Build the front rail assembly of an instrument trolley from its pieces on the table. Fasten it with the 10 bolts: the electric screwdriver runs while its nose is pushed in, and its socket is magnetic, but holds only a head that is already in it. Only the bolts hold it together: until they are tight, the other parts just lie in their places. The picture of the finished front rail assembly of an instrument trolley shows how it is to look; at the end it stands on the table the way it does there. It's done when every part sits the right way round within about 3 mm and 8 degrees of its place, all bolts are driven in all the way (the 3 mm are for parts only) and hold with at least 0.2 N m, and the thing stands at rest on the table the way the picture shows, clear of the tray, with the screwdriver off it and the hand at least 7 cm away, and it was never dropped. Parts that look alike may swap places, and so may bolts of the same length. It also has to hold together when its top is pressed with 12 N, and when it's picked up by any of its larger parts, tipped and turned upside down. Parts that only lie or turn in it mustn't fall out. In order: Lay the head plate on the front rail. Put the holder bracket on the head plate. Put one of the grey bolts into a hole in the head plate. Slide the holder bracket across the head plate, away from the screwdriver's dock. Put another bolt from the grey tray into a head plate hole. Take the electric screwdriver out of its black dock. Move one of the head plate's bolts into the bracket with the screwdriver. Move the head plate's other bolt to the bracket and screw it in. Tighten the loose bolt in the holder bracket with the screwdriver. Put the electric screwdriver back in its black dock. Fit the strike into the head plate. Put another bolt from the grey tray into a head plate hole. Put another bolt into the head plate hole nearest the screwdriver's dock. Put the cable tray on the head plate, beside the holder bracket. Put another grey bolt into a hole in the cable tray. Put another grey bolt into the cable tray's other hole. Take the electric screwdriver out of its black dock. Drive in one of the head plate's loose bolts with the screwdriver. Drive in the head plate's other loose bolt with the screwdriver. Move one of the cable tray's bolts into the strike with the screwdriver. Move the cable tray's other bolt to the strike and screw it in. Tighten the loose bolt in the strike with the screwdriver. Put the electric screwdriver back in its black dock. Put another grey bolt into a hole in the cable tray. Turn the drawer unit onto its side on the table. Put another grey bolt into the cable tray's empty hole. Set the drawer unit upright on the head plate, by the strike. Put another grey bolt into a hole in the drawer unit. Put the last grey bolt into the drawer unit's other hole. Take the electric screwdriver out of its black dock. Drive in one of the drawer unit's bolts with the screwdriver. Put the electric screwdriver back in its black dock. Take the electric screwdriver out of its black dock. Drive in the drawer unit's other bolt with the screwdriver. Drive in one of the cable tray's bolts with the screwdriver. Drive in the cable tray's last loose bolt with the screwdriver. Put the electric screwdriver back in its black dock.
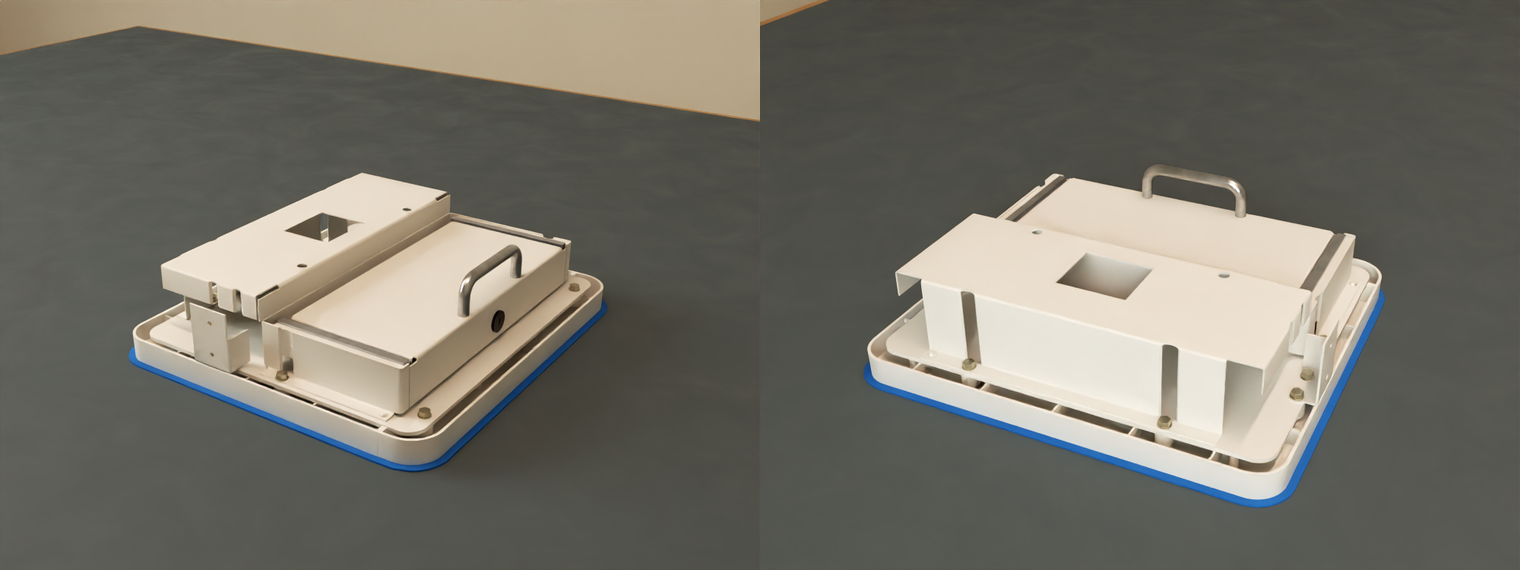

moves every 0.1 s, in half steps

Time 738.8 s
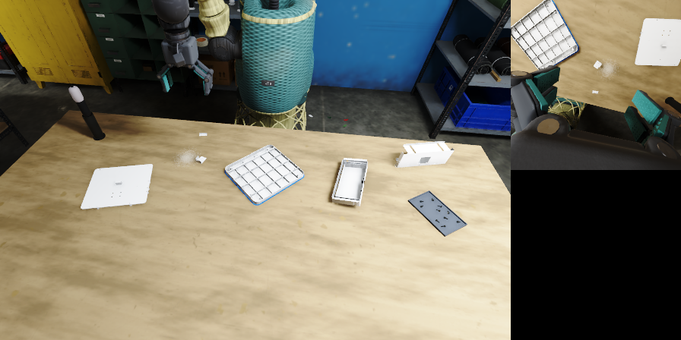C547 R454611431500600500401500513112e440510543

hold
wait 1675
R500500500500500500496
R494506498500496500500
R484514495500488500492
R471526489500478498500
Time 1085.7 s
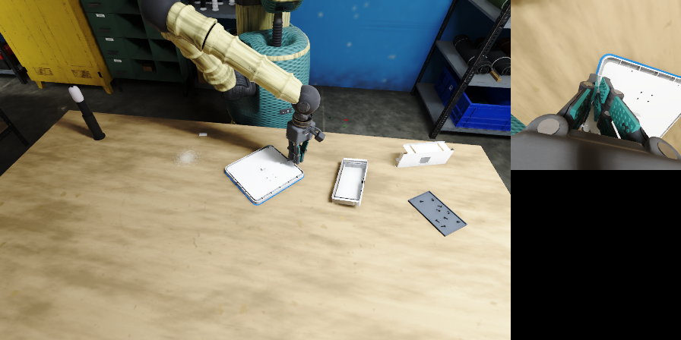C547 R540674424498600498420497439007e438566462

R502482500500500500517
R502478498
R502474498
R502478500
hold
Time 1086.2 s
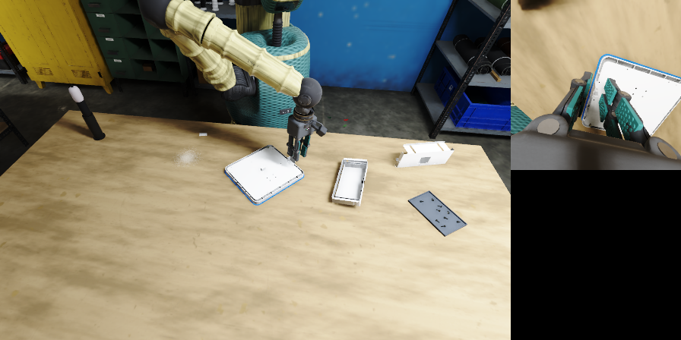C547 R541668424498600498420497439024e437564464

hold
hold
hold
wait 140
R504500496498498500500
R515500489490494502500e516494497
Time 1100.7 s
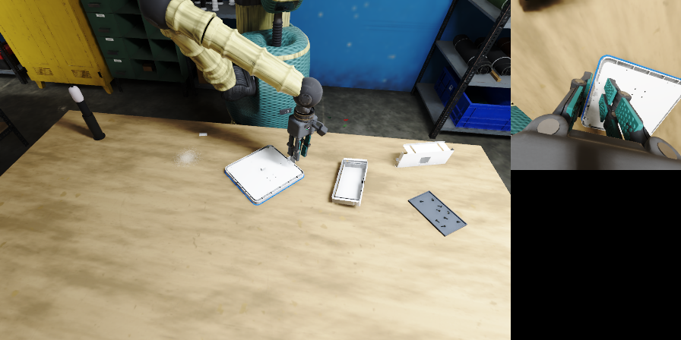C547 R542668423498600497421496439024e438564464

R527500479484490503503
R537500470476486503503
R548498462472482503495
R558496461470482503500e566478509
R568496459468482499496
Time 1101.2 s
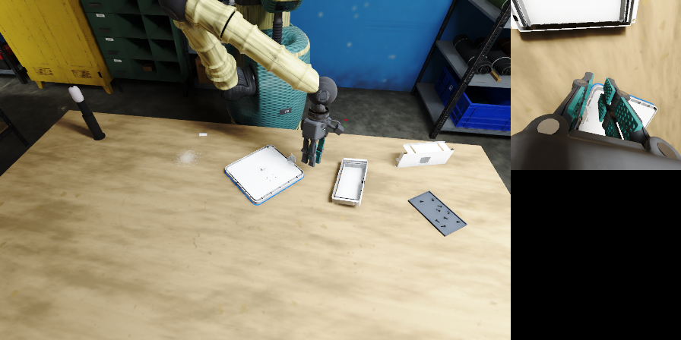C547 R554668414497596473431479431019e451559465

R572492459468482497500
R578486464468482493500
R584484464468482491500e563484513
R588482462471482487500
R592482462473484485500
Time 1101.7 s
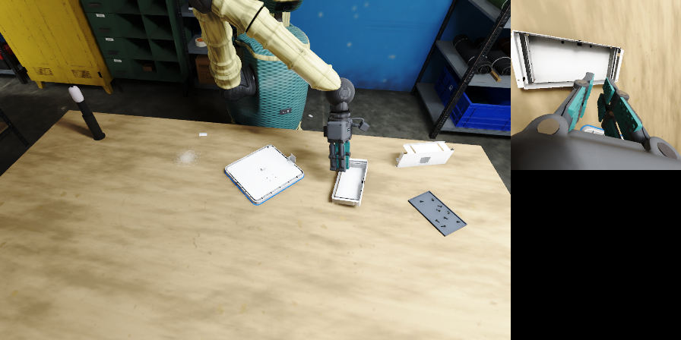C547 R576665404511585449440465428019e470555468

R592482466475486481496e565490513
R594482468477488479500
R592486468481490477497e560500503
R594488466483490475500
R594490462485492473500e555514487
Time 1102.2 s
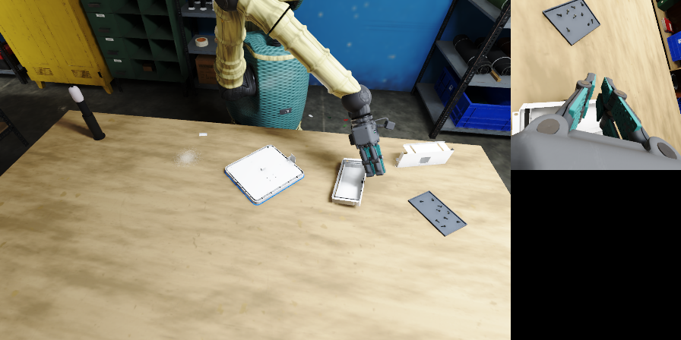C547 R602661395532571437440464429013e488554469

R592494458489494471500
R590500454493494470497
R589506448495494470500e527550433
R587510444497496470500
R581516438499498468500
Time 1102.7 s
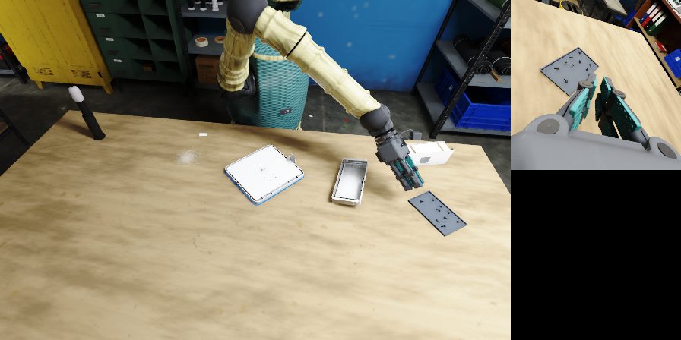C547 R626662382551557436435477428010e499565456

R575522437501498468500
R569530439503498468500
R561536445505498470500
R546542450505498476500
R534542460503498482500
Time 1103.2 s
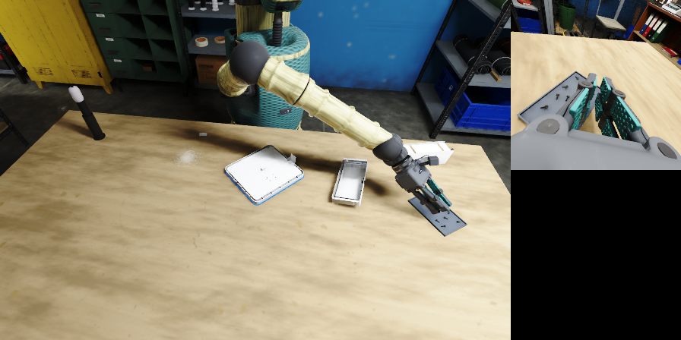C547 R643672367564547439433497426010e500591432

R521536477503500488500
R508526490500500494500
R502510496
hold
hold
hold
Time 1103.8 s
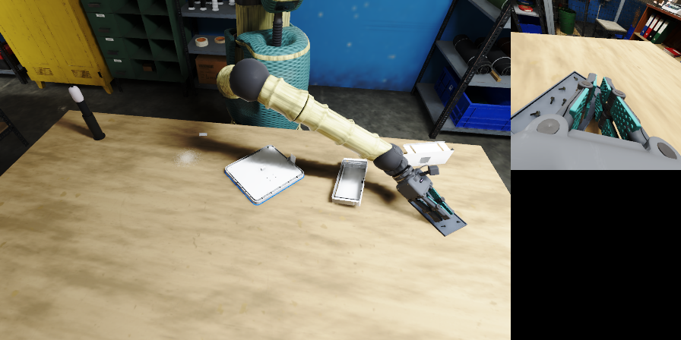C547 R645676365566544440433500426010e500600426

hold
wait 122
R502504502
R504510502500498500500
R506514502
R504512500
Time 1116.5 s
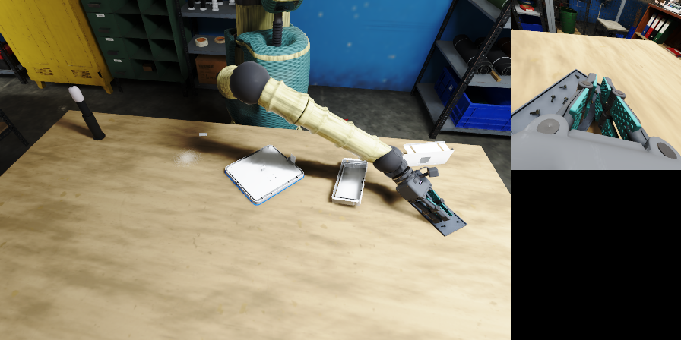C547 R645679365567544440433500425010e500602425

R504508502
hold
hold
R500500500500500500490
hold
